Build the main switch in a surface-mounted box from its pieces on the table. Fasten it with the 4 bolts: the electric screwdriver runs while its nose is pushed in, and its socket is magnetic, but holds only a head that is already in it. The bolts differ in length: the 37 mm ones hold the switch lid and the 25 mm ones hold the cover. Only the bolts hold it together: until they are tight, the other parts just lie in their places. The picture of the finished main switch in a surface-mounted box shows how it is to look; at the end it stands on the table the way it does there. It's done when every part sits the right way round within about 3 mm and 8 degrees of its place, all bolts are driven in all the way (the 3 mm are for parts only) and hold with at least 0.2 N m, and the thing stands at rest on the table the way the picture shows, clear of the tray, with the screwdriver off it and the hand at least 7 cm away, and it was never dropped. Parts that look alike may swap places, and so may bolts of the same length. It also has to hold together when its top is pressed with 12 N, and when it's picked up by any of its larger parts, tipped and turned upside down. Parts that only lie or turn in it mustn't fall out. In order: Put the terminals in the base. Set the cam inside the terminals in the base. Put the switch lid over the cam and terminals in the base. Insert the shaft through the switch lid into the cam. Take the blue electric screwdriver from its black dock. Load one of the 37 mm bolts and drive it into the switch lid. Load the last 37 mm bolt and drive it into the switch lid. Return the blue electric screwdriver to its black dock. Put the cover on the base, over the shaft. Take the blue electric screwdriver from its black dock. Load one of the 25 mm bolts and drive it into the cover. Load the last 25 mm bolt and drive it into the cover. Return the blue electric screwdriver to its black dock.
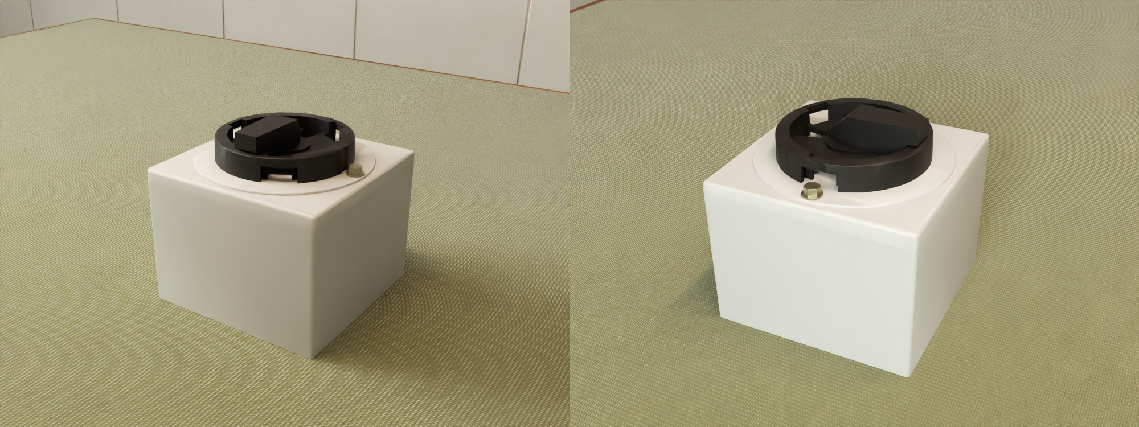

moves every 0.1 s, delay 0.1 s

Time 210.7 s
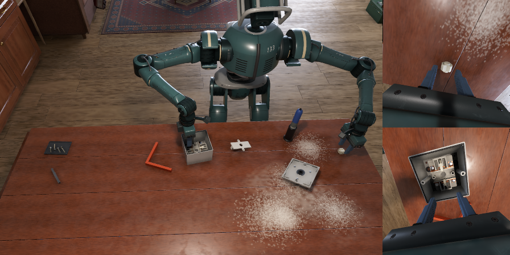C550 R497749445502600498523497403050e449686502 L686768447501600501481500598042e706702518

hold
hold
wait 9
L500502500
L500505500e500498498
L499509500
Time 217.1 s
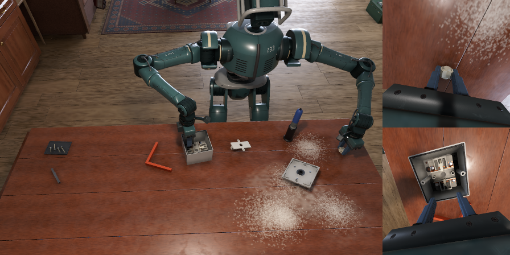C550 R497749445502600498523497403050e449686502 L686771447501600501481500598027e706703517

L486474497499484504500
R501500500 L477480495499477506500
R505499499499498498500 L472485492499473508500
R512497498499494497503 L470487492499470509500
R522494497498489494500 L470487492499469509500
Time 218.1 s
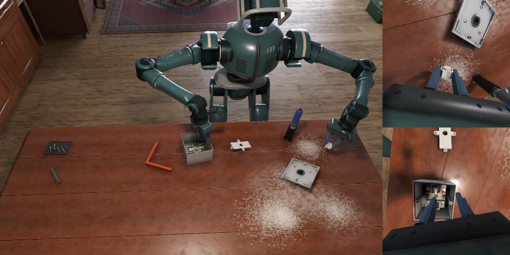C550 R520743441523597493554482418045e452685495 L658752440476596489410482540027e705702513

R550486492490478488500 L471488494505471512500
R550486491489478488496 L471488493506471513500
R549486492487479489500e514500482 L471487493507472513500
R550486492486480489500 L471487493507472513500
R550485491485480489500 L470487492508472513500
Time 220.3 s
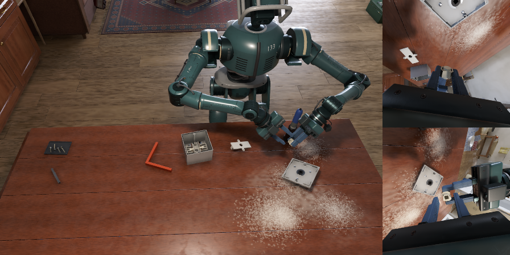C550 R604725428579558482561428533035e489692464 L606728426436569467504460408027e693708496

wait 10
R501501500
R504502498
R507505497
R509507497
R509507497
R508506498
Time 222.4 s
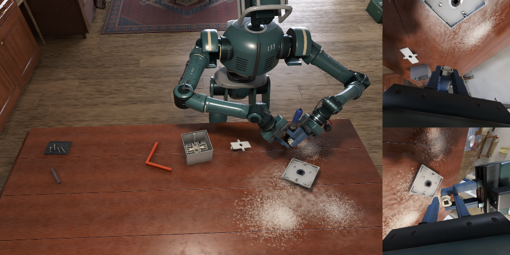C550 R609729426579558482561428533035e494694462 L606728426436569467504460408027e693708496

R500500500500500500500
hold
hold
hold
L500500500
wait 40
L500500500500500500514
L500500500500500500512
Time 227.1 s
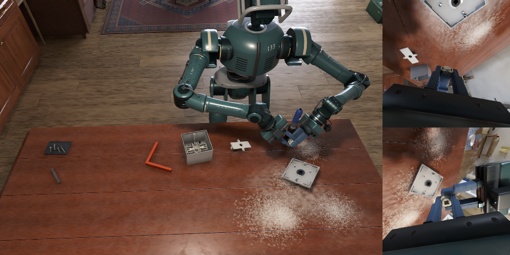C550 R609729426579558481561428533021e494694462 L606728426436569467504460408027e693708496

hold
hold
L501499500
L503496502
L507491504
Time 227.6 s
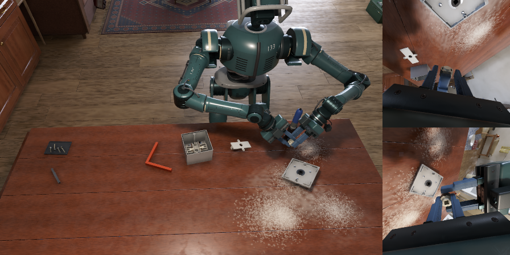C550 R609729426579558481561428533021e494694462 L606728426436569467504460408039e693708496

L513485506
R498500501501500500500 L516482508
R493501502503502501500 L517482509
R485503503506504503500 L514484507
R475505506510507504500 L510489505
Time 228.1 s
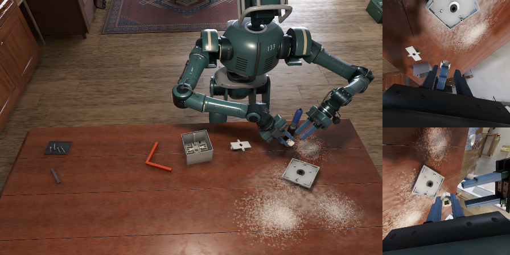C550 R607729427578560482562428529021e493694462 L614719430436569467504460408039e698704500

R464507508515511506500 L505494503
R456508509518514507500
R451508510519516508500
R449509512519517509500 L500500500
R449510512518518510500e475488516
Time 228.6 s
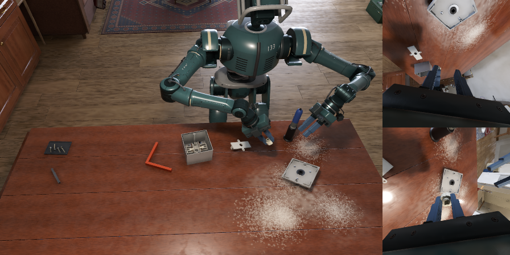C550 R584733431565574484574433491021e480691468 L616717431436569467504460408039e699702502

R449510512517519510500
R449510512516520510500
R449510511515520510500
R449509511515520511500
R449510511514521511500e482491518
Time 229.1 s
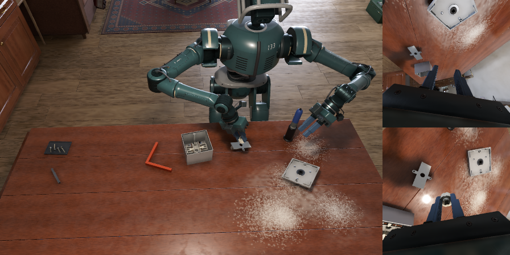C550 R555739437544589488572456446021e467686478 L616717431436569467504460408039e699701503

R449509511512522511500 Le500503499
R448508511510523512500e484495520
R449509512510522512500
R448507511509523512500
R450509511507522513500
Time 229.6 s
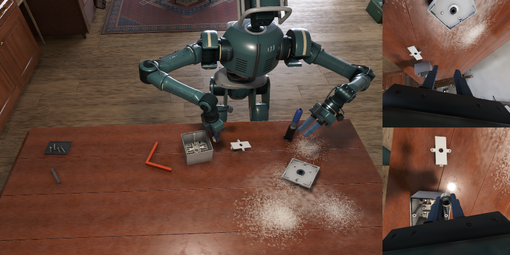C550 R527744443520598493548484413021e457683488 L616717431436569467504460408039e699703502

R454511509505520512500
R464517507504516509500e493501512
R479525505502509506500 Le501496502
R493530502501504503500e500507498
R498532501
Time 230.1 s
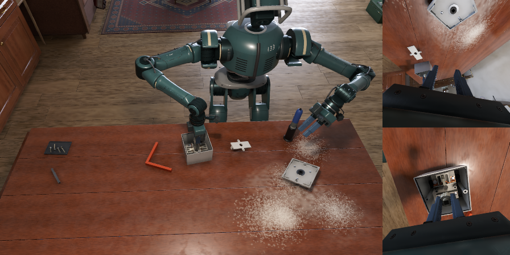C550 R508753447502600497523497403021e452684496 L616717431436569467504460408039e699703502

R499528500
R501518499
R501510500
R500504500
hold
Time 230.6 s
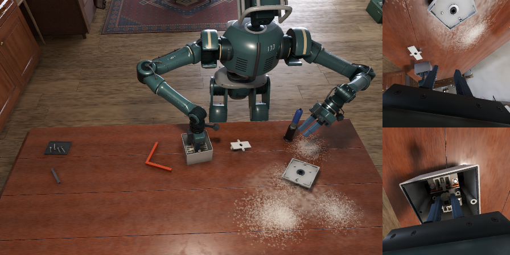C550 R508764447502600497522497402021e453688494 L616717431436569467504460408039e699702502

hold
hold
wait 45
R501501500500500497500
R502503501501499494500
R502504501502499493500
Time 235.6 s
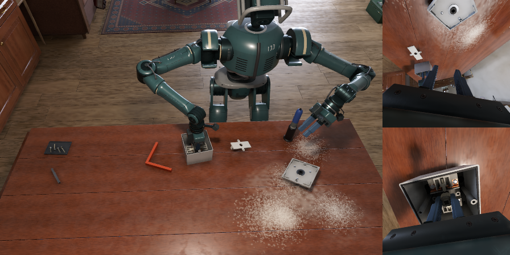C550 R508764447505600498522496403021e452689495 L616717431436569467504460408039e699702502

R502504501502500493500
R501503500501500495500
R500503500
R499502500
R498501501
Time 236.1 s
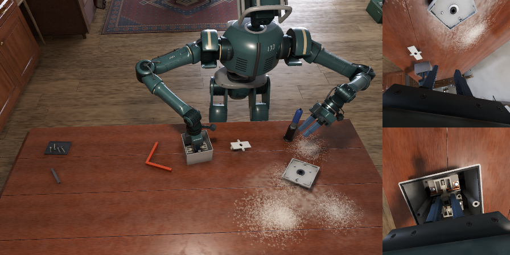C550 R509766448514599500523497403021e451690497 L616717431436569467504460408039e699702502

R498500500
R499501498
R499501499500500503500
R498501501499500506500
R499500500498500507500
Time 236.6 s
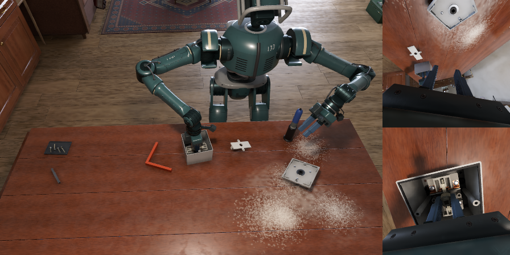C550 R508767447511599500523497403021e451690496 L616717431436569467504460408039e699702502

R500500498498501507500
R500500499499501505500
R500500501
R500501501
hold
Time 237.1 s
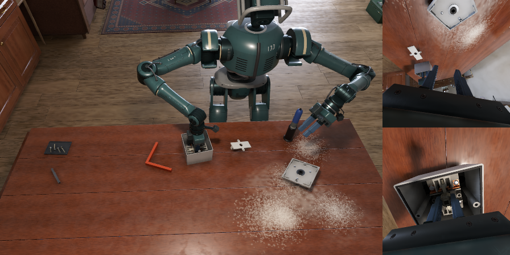C550 R507767447502600497522497402021e453690494 L616717431436569467504460408039e699702502

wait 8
R500501500
R501503500
R501504500
R501504500
R501504500
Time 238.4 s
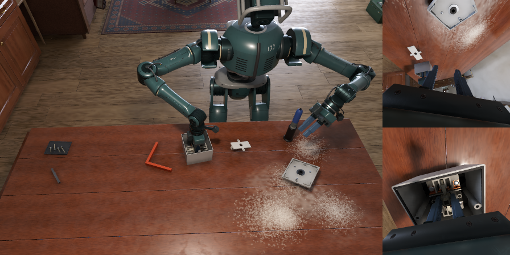C550 R508768447502600497522497402021e453690494 L616717431436569467504460408039e699702502

R501505501
R500504501
R500503500
R500503500
hold
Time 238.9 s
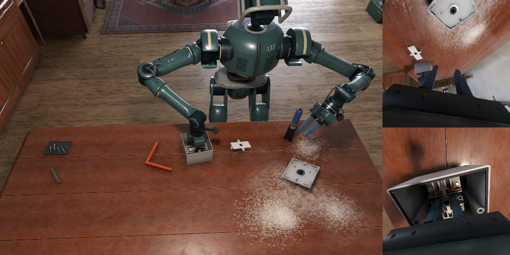C550 R508770447502600497522497402021e453691493 L616717431436569467504460408039e699702502

R500500500
hold
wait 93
R500500500500500500515
R500500500500500500506
hold
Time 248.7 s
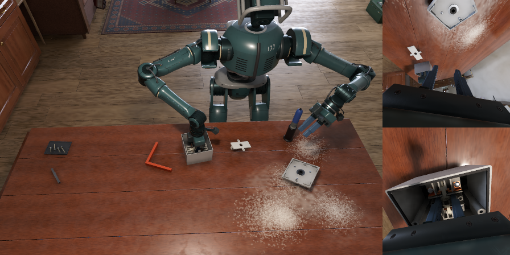C550 R508771447502600497522497402027e454691493 L616717431436569467504460408039e699702502

hold
R500499500
R500495500
R500489500
R500479500
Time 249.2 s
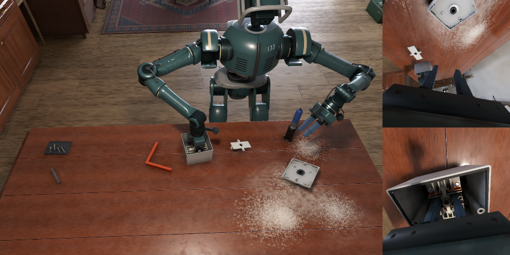C550 R508770447502600497522497402027e453691493 L616717431436569467504460408039e699702502

R500469500e497487504
R502463500
R508463501500499501504
R521478503499499503500
R535493505499499505506
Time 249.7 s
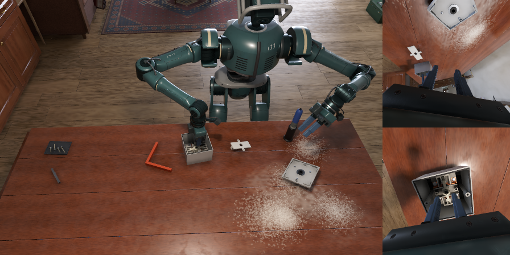C550 R509753448502600497522497403030e452685495 L616717431436569467504460408039e699702503

R543503506499498506500e528496464
R546508506498497506504 Le500502500
R547508507498498506500e539500461
R547508507498498505504
R547510507499498505500
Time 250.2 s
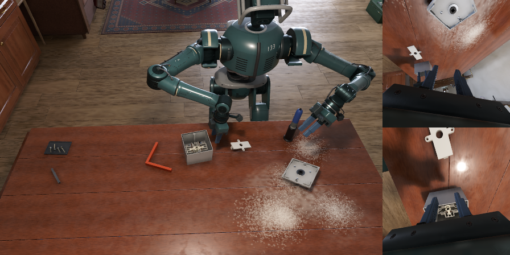C550 R532753451491599493526496404040e469683476 L616717431436569467504460409039e699702502

R547508507499498506504
R547509508498498506500
R546510507498497506503
R541512506499497505500
R535515505499498504500
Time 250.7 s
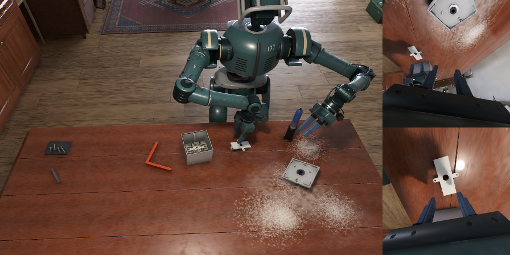C550 R558759455480597490531496405051e498686460 L616717431436569467504460408039e699703502

R522520502499499503500
R509523500
R500519499
R498513500500500500504
R498506499
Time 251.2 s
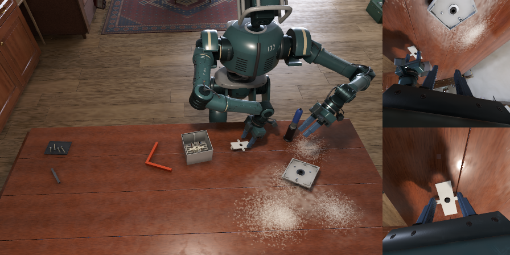C550 R568769457476596488533497406051e512693458 L616717431436569467504460408039e699703502

hold
R500501500500500500497
hold
R500500500
hold
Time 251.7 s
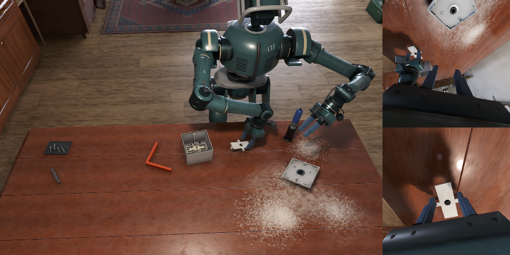C550 R568770456475596488533497405052e512694458 L616717431436569467504460408039e699703502

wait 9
R499503500
R498507500
R497509500e500501500
R497509499
R499505499
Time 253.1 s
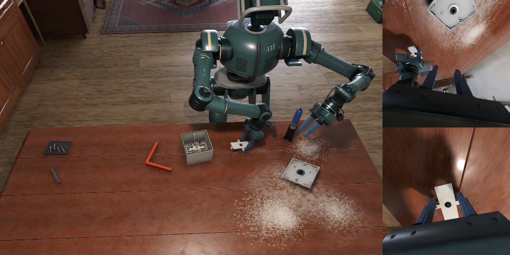C550 R566773456475596488532497405052e512694458 L616717431436569467504460408039e699703502

hold
hold
R500500501500499500460
R500500501500499500460
R500500500500500500460
R500500500500500500460
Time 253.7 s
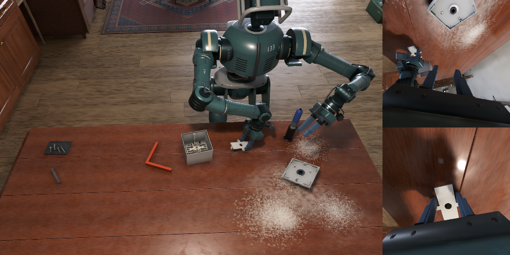C550 R566774456475596488533497406041e512695458 L616717431436569467504460408039e699703502

R500500500500500500490
R500500500500500500490
R500500500500500500490
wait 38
R500499500
R500495500
R500490500
R501481499500501499500 L499499501498502500500
R502473499500502496500 L497497502495506500503
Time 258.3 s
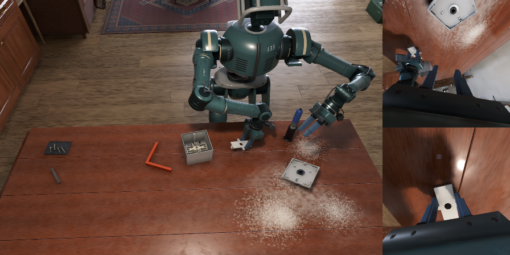C550 R566772456475596488533497406039e511694458 L616717431436569467504460408039e699703502

R503468497499505488500 L495495503491512499500
R505468494499507481500 L493493505487517499497
R506469492500509475500 L490491506483521499500
R508472492500510472500 L490490507481522499500
R508472492501511471500 L489489507479523499500
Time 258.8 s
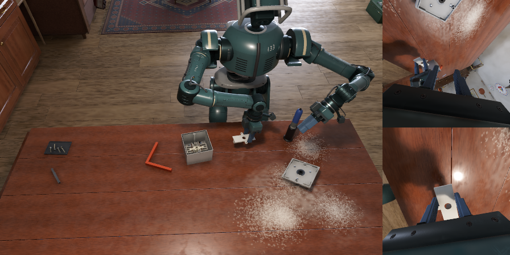C550 R569756454501599489521489403039e496688461 L612714434429564471481443420037e699704502

R507472493503511471500 L489490508478523500500
R507471493505510472500 L489490507477522501500
R507469493506509471500 L489489507477522501496
R507469493507509472500e470510523 L490489507477521501500e497504499
R506469492508508472500 L490489507476520502495
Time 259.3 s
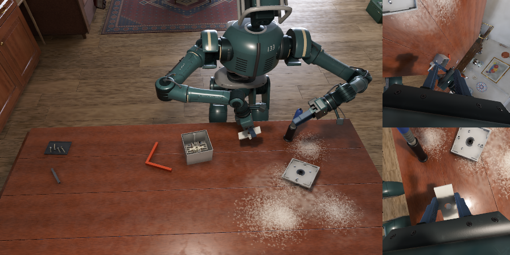C550 R574740450551585491495492400039e473693472 L607708438418554479455418465037e698708502

R506469493509507472500 L490490508475519502500
R505468493510506472500 L490490508474519503500
R505466493511505471500 L490488507473518504500
R504466493512504471500 L490489507474517504500
R504466493513503472500 L490489507473516504503
